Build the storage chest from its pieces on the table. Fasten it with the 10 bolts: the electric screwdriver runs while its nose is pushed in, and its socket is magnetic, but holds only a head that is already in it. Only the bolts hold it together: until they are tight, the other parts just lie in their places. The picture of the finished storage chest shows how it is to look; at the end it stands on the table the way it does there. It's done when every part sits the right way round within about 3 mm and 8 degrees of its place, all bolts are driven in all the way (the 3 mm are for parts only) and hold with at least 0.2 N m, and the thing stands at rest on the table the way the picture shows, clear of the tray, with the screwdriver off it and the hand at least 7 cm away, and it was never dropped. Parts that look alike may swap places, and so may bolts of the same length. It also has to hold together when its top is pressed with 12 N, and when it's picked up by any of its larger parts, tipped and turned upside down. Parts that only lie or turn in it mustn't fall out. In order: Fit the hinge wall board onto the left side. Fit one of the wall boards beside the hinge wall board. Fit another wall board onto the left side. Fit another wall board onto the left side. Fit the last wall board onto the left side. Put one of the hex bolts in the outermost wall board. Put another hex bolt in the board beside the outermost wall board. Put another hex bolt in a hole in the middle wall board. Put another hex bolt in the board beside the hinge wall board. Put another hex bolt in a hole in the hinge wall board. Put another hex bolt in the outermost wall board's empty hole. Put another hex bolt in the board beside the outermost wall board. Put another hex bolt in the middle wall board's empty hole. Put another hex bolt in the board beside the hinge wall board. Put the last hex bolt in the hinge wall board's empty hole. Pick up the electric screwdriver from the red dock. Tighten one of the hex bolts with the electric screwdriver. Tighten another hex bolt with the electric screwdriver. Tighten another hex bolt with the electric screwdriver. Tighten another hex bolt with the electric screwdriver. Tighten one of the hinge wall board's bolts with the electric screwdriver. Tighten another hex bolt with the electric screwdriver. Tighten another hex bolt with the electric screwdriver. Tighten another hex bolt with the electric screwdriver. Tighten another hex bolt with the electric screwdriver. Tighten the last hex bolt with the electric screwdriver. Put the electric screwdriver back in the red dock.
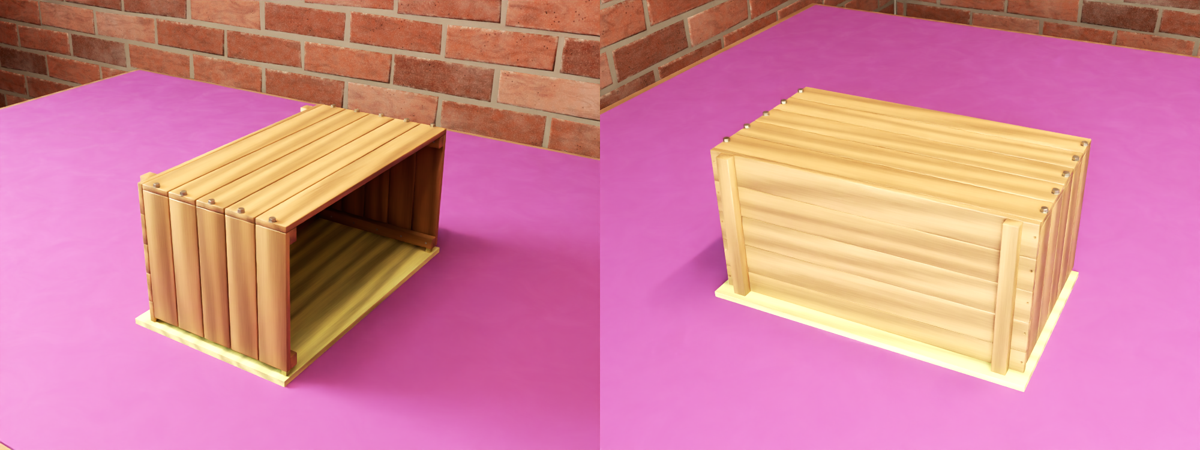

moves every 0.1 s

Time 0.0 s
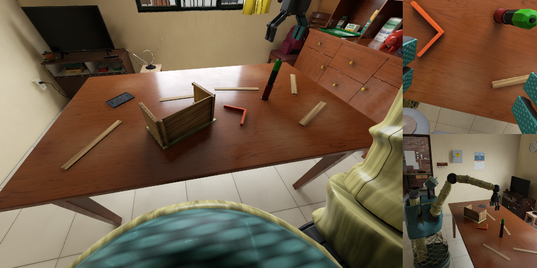C548 R586544419500600500598500519112e565462302 E490548

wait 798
R499501500
R499504499499500500500
R498508499498500500500e507502503
R496513498497500501500e512504505
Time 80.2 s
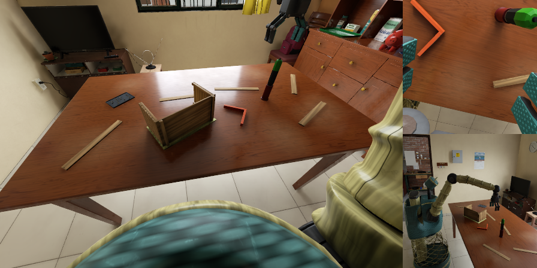C548 R585546418500600499598500519112e566462303 E490548

R495518497496499501500e515505506
R494521497495499501500e517507508
R493523496494499501500e520508509
R492526495494499501500e522509510
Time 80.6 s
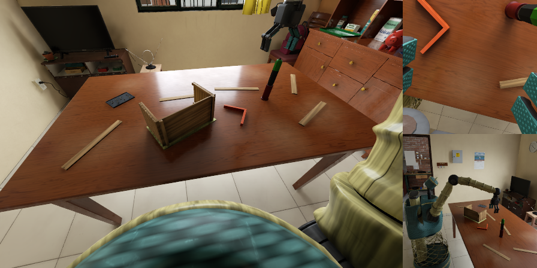C548 R583554417499600491598503520112e573465306 E490548

R491528494494498501500e526511511
R490529494494498500500e529513511
R489528494494498500500e531515512
R488527493494498501500e532517512
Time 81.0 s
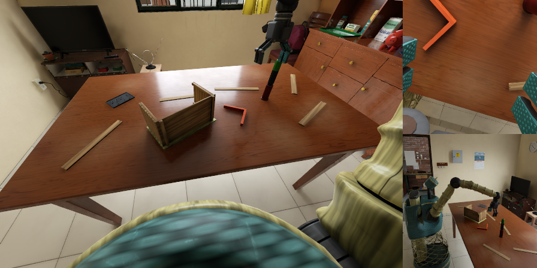C548 R578567415499598482597505522112e585470311 E490548

R488526492494498501500e534519511
R488525492495498500500e535521510
R489522493497497500500e536522509
R489519493498497500500e537523508
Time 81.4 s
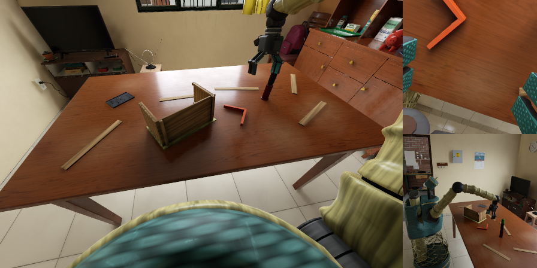C548 R574578411500597475597507525112e599479316 E490548

R490515494499498500500e537524507
R491513494e537526506
R493510495501499500500e537527504
R495507497502499500500e536527503
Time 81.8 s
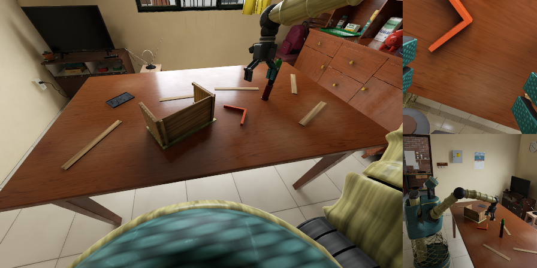C548 R570583409501597475596506528112e615490318 E490548

R497504498503499500500e534527502
R498501499505500500500e533527500
R499499500506501500500e532527498
R502497500506502500500e529526497
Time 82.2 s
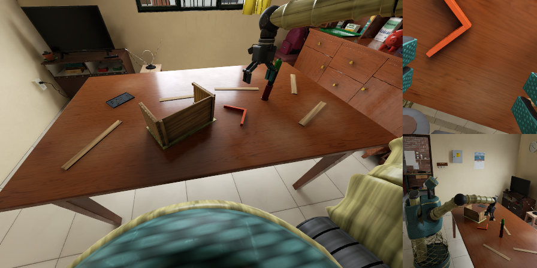C548 R569584409502598482596504528112e629501319 E490548

R503495501506503500500e527525496
R504494501506503500500e525524496
R505494502506503501500e522522496
R506493502506503501500e520519495
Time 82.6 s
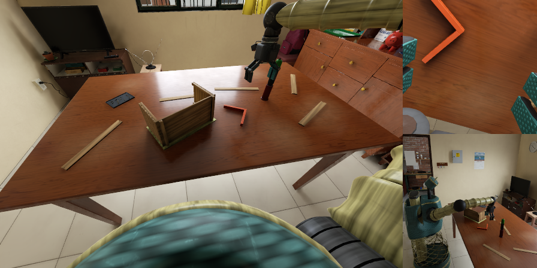C548 R571582409501599489597502525112e639511317 E490548

R507493501505503500500e517517495
R506493501504503500500e514515495
R505495501504502500500e511513496
R504495501504502500500
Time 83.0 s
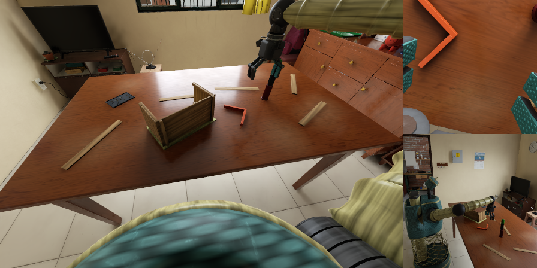C548 R574579410500600497598501520112e646518315 E490548

R503496500e507507497
R501497500501501500500
hold
hold
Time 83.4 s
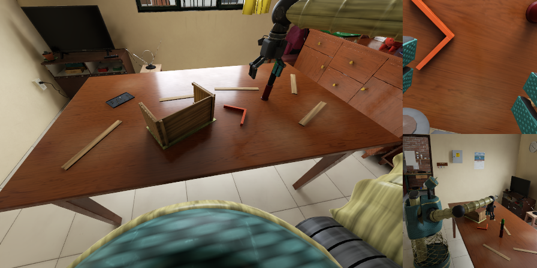C548 R575579410500600500598500518112e647519314 E490548

hold
hold
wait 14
R499499499
R497497498
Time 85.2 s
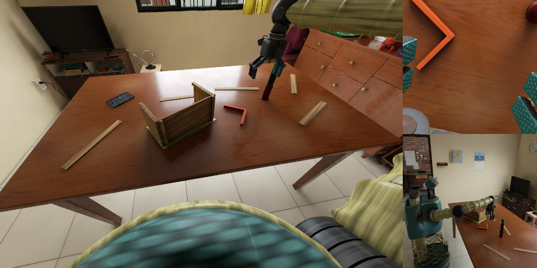C548 R575578410500600500598500519112e647519314 E490548

R493496495
R486492490
R479487485
R472483479e496491497
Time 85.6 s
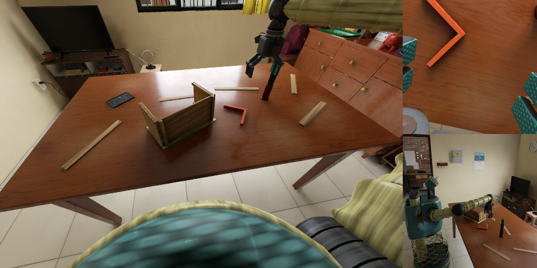C548 R568574405500600500598500518112e646517313 E490548

R467482474
R464481472
R462479470
R461478470500500501500e490484498
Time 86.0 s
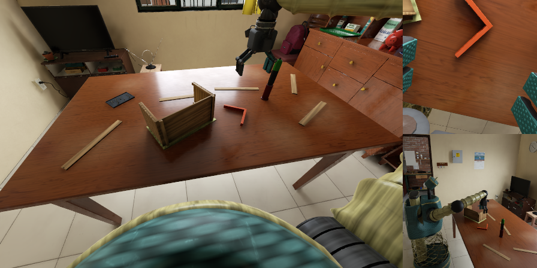C548 R555567394500600500598500518112e642510312 E490548

R461477472
R463479473
R462478471e484481499
R464478470
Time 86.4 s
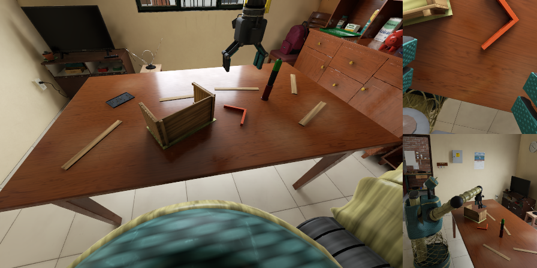C548 R537557380500600501598500518112e637502311 E490548

R467479471
R469480474e485483498
R468480474
R470484478
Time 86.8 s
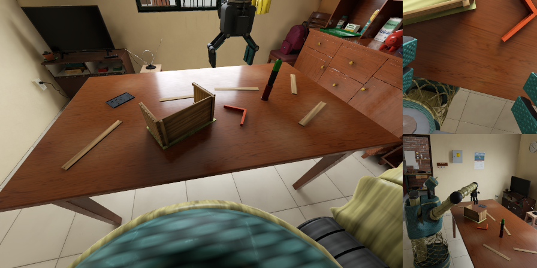C548 R524548369500600501598500518112e629494309 E490548

R474487482e484487500
R481490488
R488493492
R493496495
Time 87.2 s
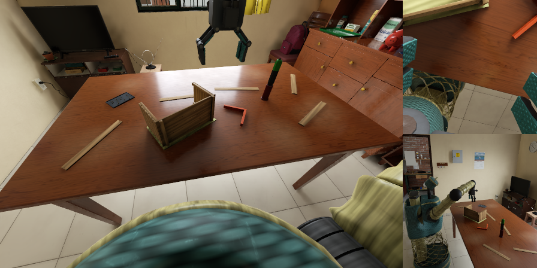C548 R516544364500600500598500518112e624489309 E490548

R496497497
R498499499
hold
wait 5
R500499500
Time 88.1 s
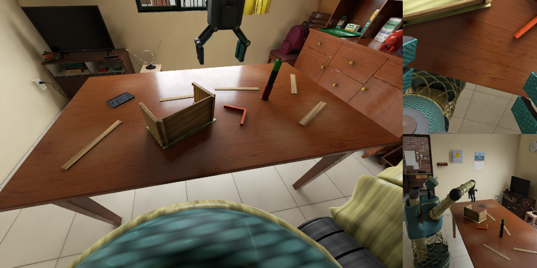C548 R516544363499600500598501518112e623488309 E490548

R500497500
R499493499e501495501
R499489499e501490502
R499486500e500485501
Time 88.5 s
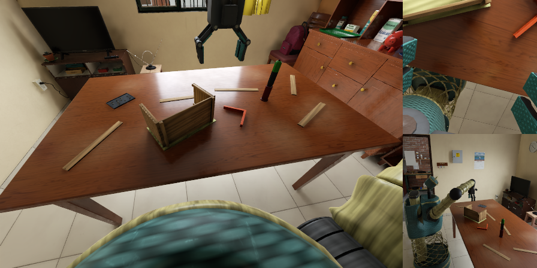C548 R516544363499600500598501518112e624489309 E490548

R500483500e500482500
R500479500e500478500
R500476500e500475500
R499473500e500473500
